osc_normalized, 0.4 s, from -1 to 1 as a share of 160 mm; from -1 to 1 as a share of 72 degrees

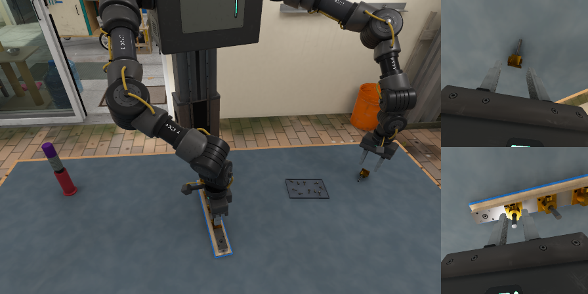R 524 -140 62, 0 1 -100, -99 14 0, 26. L 516 496 68, 0 0 -100, -92 -40 0, 46. Camera 1005 -327 777, -71 29 -64, 37 93 1

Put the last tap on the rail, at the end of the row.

[0.000, 0.000, 0.000, 0.000, 0.000, 0.000, 0.53, -0.010, 0.000, -0.192, 0.000, -0.001, -0.007, 0.17]
